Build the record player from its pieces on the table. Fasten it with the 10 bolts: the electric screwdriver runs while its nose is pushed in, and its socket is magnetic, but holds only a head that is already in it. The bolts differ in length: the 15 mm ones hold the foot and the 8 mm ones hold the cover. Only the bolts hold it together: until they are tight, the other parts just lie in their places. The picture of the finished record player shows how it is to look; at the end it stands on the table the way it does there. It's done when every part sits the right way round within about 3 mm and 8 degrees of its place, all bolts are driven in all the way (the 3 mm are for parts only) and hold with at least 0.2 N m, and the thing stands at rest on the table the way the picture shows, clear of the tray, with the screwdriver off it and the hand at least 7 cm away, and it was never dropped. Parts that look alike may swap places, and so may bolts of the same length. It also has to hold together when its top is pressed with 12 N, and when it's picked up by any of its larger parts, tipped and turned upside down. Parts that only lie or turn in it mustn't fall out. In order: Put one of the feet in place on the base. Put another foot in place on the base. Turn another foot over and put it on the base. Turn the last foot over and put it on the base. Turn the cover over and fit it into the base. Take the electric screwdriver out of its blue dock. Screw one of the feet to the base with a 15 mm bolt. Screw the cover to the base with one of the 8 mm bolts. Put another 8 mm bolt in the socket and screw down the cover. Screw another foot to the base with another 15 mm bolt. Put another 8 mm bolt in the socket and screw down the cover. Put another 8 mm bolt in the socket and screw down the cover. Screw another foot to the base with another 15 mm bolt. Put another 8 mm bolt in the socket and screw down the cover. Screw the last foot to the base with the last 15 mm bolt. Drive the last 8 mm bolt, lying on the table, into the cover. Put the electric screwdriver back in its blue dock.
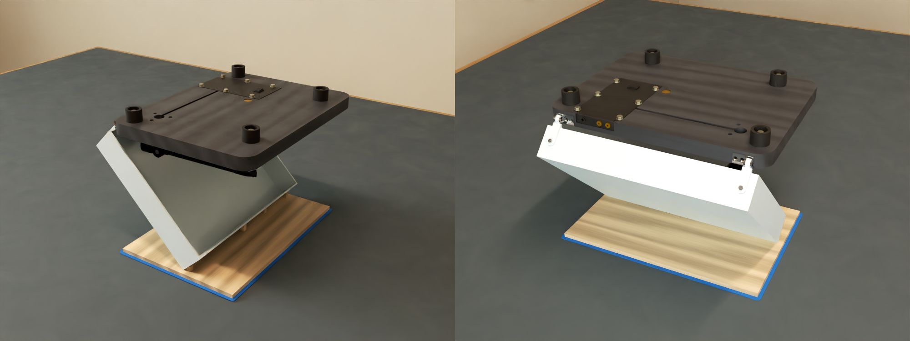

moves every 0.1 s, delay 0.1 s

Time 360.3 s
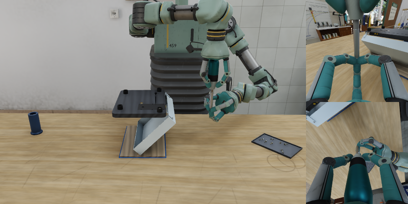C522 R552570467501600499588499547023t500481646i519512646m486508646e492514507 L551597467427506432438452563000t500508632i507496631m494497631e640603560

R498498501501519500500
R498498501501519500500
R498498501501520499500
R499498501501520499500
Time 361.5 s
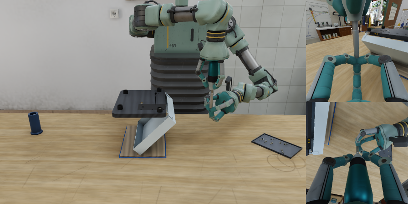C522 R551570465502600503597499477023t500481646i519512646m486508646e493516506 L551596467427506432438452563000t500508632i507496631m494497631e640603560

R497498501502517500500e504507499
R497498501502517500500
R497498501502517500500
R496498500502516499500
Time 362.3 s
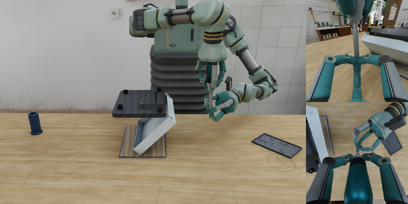C522 R549570464506599508587499450023t500481646i519512646m486508646e492519506 L551597467427506432438452563000t500508632i507496631m494497631e640603560

R498498501500488497500
R498498501499487497500
R498498501500487497500
R498498501500489498500
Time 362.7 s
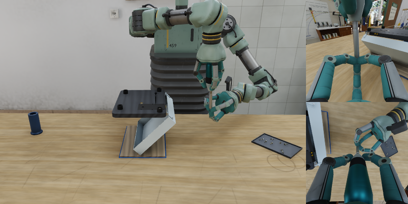C522 R549570464508599509593496462023t500481646i519512646m486508646e491519506 L551596467427506432438452563000t500508632i507496631m494497631e640603560

Lt500497498
hold
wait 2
Ri469479476
R498498502500499499500
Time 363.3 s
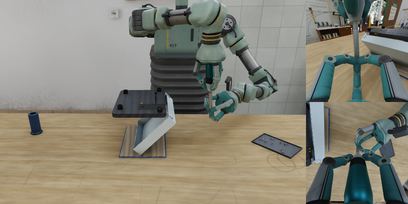C522 R549570464508599509595495468023t500481646i519512646m486508646e491519506 L551596467427506432438452563000t500508632i507496631m494497631e640603560

R498498502499495498500
R497499502499490497500
R498498502499486497500
R498498502499484497500
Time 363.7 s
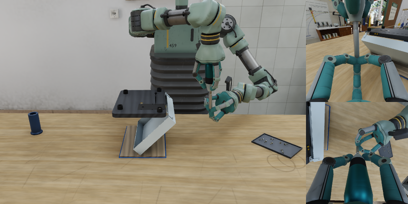C522 R549571464510599509597493477023t500481646i519512646m486508646e490520505 L551597467427506432438452563000t500508632i507496631m494497631e640603560

R499498502498483498500
R499498502498483498500
R499498502498483498500i468479476
R498498502498483497500
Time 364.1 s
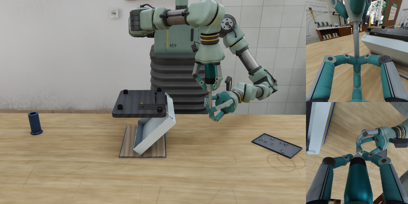C522 R549571464510599509599490497023t500481646i519512646m486508646e489519506 L551596467427506432438452563000t500508632i507496631m494497631e640603560

R498498502498483497500
R498498502498483497500
R499498502498483498500
R500497502498483498500
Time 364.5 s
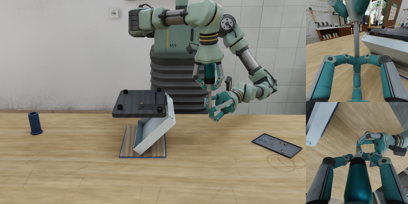C522 R549571464512599509598487518023t500481646i519512646m486508646e488519505 L551596467427506432438452563000t500508632i507496631m494497631e640603560

R500497502498483498500
R499497502499483497500
R499498502498483497500
R499498502498483497500
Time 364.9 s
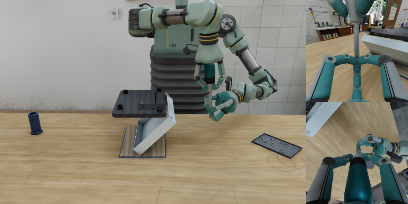C522 R549570464513599509591485538023t500481646i519512646m486508646e488519505 L551596467427506432438452563000t500508632i507496631m494497631e640603560

R499498502498483497500
R499497502498483497500
R499497501498483497500
R499497501498483498500
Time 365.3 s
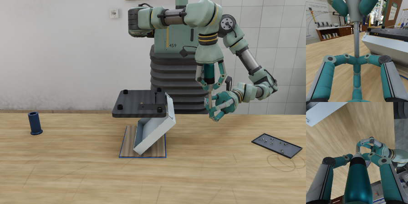C522 R549570464514599510581483556023t500481646i519511646m486508646e488518505 L551596467427506432438452563000t500508632i507496631m494497631e640603560

R498498501498483498500
R498498502498483497500m530483476
R498498502498483497500
R498498502498483497500
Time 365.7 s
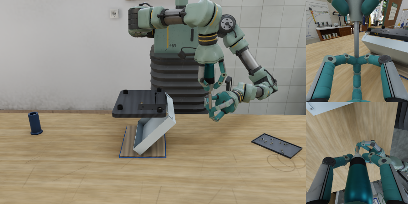C522 R549570464515598510567482572023t500481646i519511646m486508646e487518505 L551596467427506432438452563000t500508632i507496631m494497631e640603560

R498498502498483498500
R499498502498483498500
R499498501498483497500
R499498501498483497500
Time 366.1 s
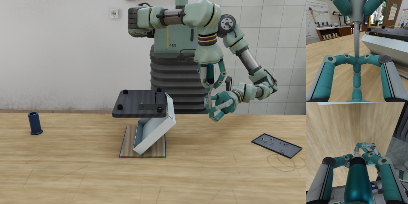C522 R549570464515598511551482584023t500481646i519511646m486508646e488518506 L551596467427506432438452563000t500508632i507496631m494497631e640603560

R498498502498483497500
R499498502498483498500
R499498502498483498500
R499498502498483498500i468480475
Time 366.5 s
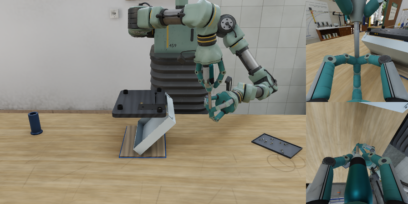C522 R549570464516598513529483594023t500481646i519511646m486508646e488518506 L551596467427506432438452563000t500508632i507496631m494497631e640603560

R499498502498483497500
R499498502498483497500
R499499502498484497500
R499499502498483497500
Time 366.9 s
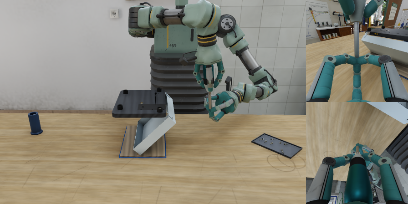C522 R549571464516598513512485598023t500481646i519511646m486508646e488518506 L551597467427506432438452563000t500508632i507496631m494497631e640603560

R499499502498483497500
R499499502498483497500
R499499502498483498500
R499499502498483498500
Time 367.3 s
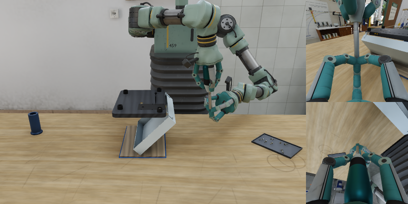C522 R549571464516598514491487599023t500481646i519511646m486508646e489517506 L551597467427506432438452563000t500508632i506496631m494497631e640603560

R499499502498483498500
R499498502498485497500
R499496502499490498500
R499494502
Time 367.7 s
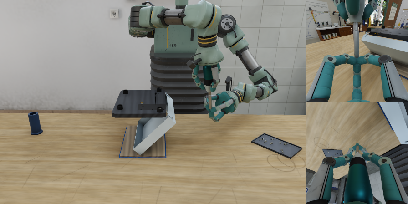C522 R549571465516598515473489596023t500481646i519511646m486508646e490517506 L551597467427506432438452563000t500508632i506496631m494497631e640603560

R499491502
R499488502
R499485502 Li496502498
R499486502 L499499502
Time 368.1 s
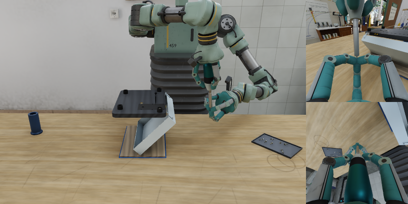C522 R549567465516598516472489595023t500481646i519512646m486508646e490515506 L551596467427506432438452563000t500508632i506497631m494497631e640603560

Lt500497498i496502497m504502498
Lt500496498i495502497m505502497
R499500502 L499498501i494503496m505503496
Lt500496497m506503496
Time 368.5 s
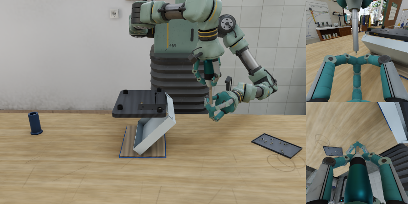C522 R549566464516597516472489595023t500481646i519512646m486508646e491514507 L551596467427506432438452563000t500507632i506497631m494496631e640603560

Lt500496497
Li494503496
hold
hold
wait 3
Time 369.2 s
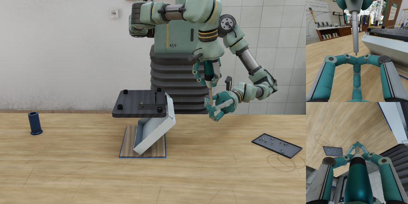C522 R549567465516597516472489595023t500481646i519512646m486508646e491514507 L551596467427506432438452563000t500507632i506497631m494496631e640603560

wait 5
Ri467480475
hold
hold
hold
hold
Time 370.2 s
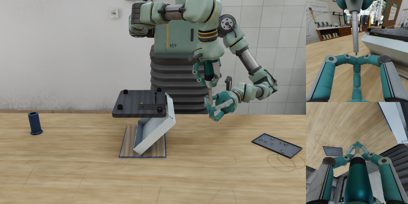C522 R549567465516597516472489595023t500481646i519512646m486508646e491514507 L551596467427506432438452563000t500507632i506497631m494496631e640603560

hold
hold
hold
hold
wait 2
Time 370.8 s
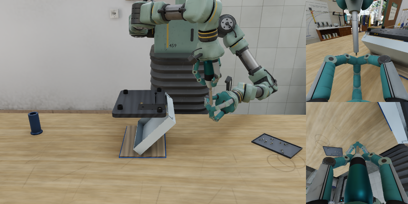C522 R549567465516597516472489595023t500481646i519512646m486508646e491514507 L551596467427506432438452563000t500507632i506497631m494496631e640603560

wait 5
R498497502
R495492501 L504500505
R491485500499502501500 L511503509
R478480495498506502500i468479475 L517505512504500500500
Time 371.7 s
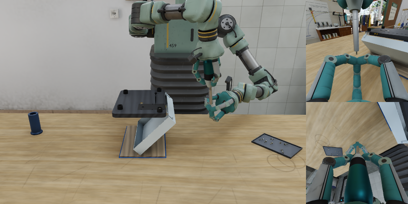C522 R548564464516598515473490596023t500481646i519512646m486508646e490513507 L553597468427506432438452562000t500507632i506497631m494496631e641602561

R464481491497511504500m530483477 L520505511510499499500t500496498m506503497
R455484487497513505500 L520504508516498499500i495502497m505503497
R455487488497513505500 L520504504520498498500
R459489489497512505500 L520503502522497499500
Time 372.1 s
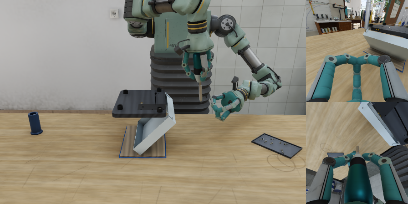C522 R536560460513599510486492599023t500481646i519512646m486508646e482509507 L559600471428517433437444553000t500507632i506497632m494496631e647599564

R462489489497512505500 L522502500523496498500t500496497i494503496m506504496
R463490490497511505500 L522503501523495498500t500497498i495502497m505503497
R464490490497511505500 L523503500522494498500t500499499i498500499m502501499
R466491492497511504500 L522503501522494498500t500502500i502498500m498499501
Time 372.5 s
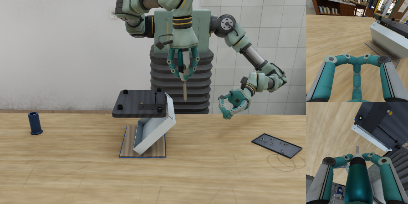C522 R523557455508600505500495600023t500481646i519512646m486508646e475506508 L567602471432536436434433533000t500507632i506497632m494496631e652594562

R470494493497510504500 L521503501522493498500t500503501i502498501
R475496494498509504500 L521503500522493497500i502498500m498499501
R479497494498508504500 L521504500521492497500
R483499496499506503500 L522504501521491496500t500501500
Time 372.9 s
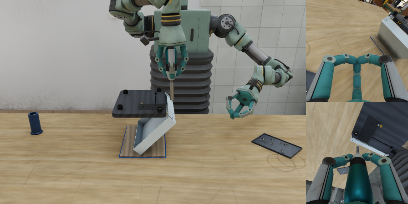C522 R514556452504600502512498599023t500481646i519512646m486508646e471505509 L575604471438554443430429509003t500510633i508495632m492495632e655587558

R486500498499504502500 L522504501521490496500i502499500m499499500
R489503499 L522504500520489496500
R491505500499501500500 L521504500520489496500t500501500
R493507500 L521504500519489495500
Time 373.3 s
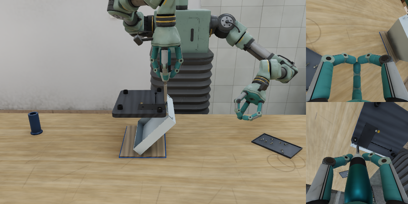C522 R510557451502600501515499599023t500481646i519512646m486508646e469505509 L583607471447569451428433483006t500511633i510494632m491495632e657581553

R496508501 L521503500519488495500m499500500
R498506501500501500500 L521503500519488494500
L522504500518487494500t500501499m499499500
L522504500518487493500
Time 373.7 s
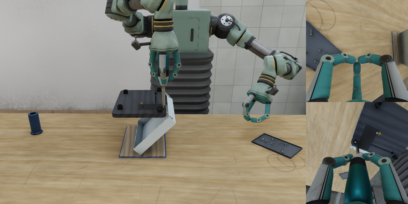C522 R509560450502600501517499599023t500481646i519512646m486508646e468507509 L592609471459584463429446456007t500512632i510494632m490494632e658576548

L522504501517486493500t500501500
L521503501517485492500
L520504501516485492500t500501500i501499500m499500500
L519504500515485491500t500501500
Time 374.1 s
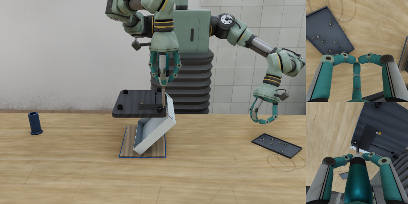C522 R509560450502600501517499599023t500481646i519512646m486508646e468507509 L599611471471592474433461437008t500512633i510494632m490494632e657571543

L518505500515485491500t500501500i502499500m499500500
L516505500514485490500
L515506501514484490500
L514507501513485490500
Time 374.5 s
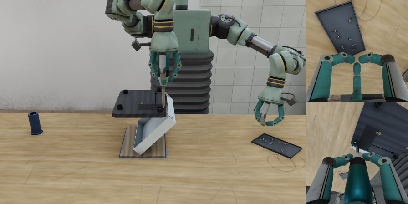C522 R509560450502600501517499599023t500481646i519512646m486508646e468507509 L606614471485598486443480420011t500513633i512493632m489494632e655567537

L513509501511485490500t500501500m499499500
L512513500509488491500e490493485
L513518500506491493500
L511521500504494495500e495498493
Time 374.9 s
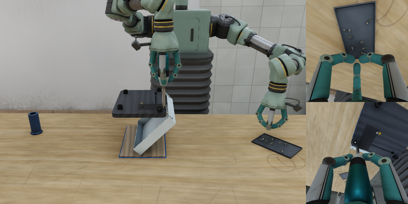C522 R509560450502600501517499599023t500481646i519512646m486508646e468507509 L612620471497600498456497410012t500514633i512493632m488493632e652564532

L506521501503496497500
L502515501502497498500
hold
R498498502
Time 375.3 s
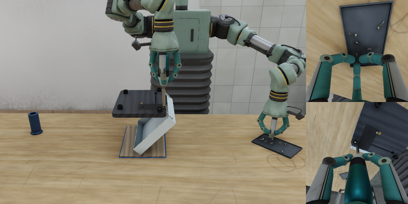C522 R509560450502600501517499599023t500481646i519512646m486508646e468507509 L613625471499600500459500409012t500514633i512493632m488493632e651565531

hold
hold
hold
hold
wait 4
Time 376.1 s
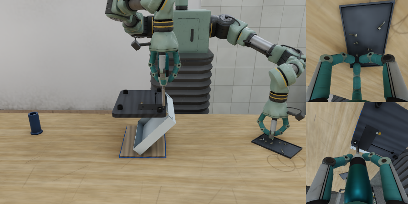C522 R509560450502600501517499599023t500481646i519512646m486508646e468507509 L613625471499600500459500409012t500514633i512493632m488493632e651565531

hold
hold
L499499501
hold
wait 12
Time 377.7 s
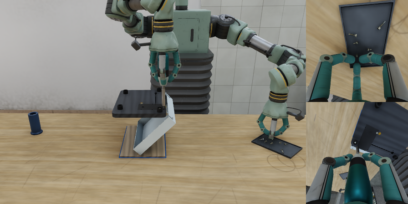C522 R509560450502600501517499599023t500481646i519512646m486508646e468507509 L613625471499600500459500409012t500514633i512493632m488493632e651565531

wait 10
Ri467479474
hold
hold
hold
hold
hold
hold
hold
R500500503 L499502502
R500502503 L499505502500499500500
R500503503 L499507502
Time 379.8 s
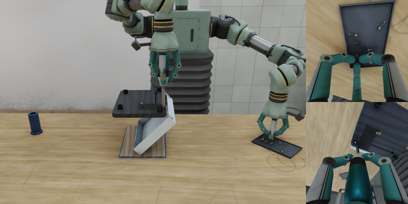C522 R509561450502600501517499599023t500481646i519512646m486508646e468507509 L613626471499600500459500409012t500514633i512493632m488493632e651566531

R499502502 L499506501
R499501502 L499506501
R499501502 L499505501
L499503501
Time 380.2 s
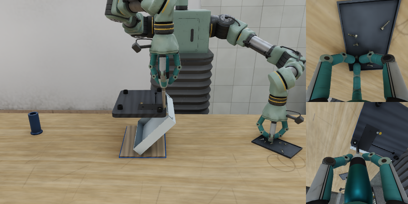C522 R509562451502600501517499599023t500481646i519512646m486508646e467508509 L613629471499600500460500409012t500514633i512493632m488493632e650567532

hold
Li501500501
Rm529483477 Li501500502
hold
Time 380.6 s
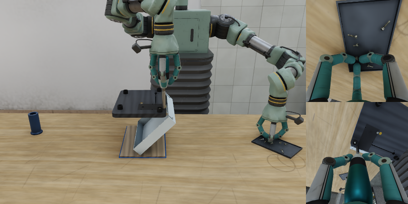C522 R509562451502600501517499599023t500481646i519512646m486508646e467508509 L613629471500600500460500408012t500514633i511493631m488493632e650567532

hold
Li502499502
hold
Li501499502
R499498502 L499501502t500498499i498501499m503502498
R499499502 Lt500496498i496502498m505503497
Lt500495497i494503496m507504496
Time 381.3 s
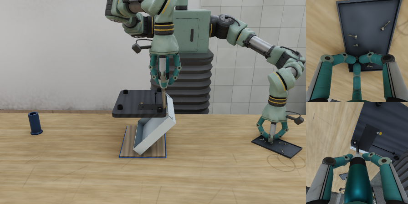C522 R509562451502600501517499599023t500481646i519512646m486508646e467508509 L613629471500600500460500409007t500512632i509495631m490494631e650567532

R499500502i468479474 Lt500495497i495503497
Li496502498
R499499501 Lt500497499m503502498
hold
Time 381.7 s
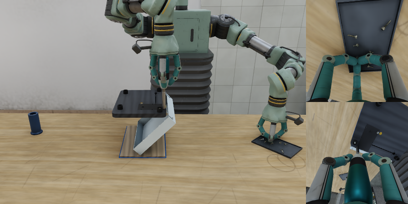C522 R509563451502600501517499599023t500481646i519512646m486508646e467508509 L613629471499600500460500409002t500510631i507496629m493496630e650567532

R500499501 L499500501
R500499503 Lt500496498i496503498m503502498
hold
R498499504 Lm504502498
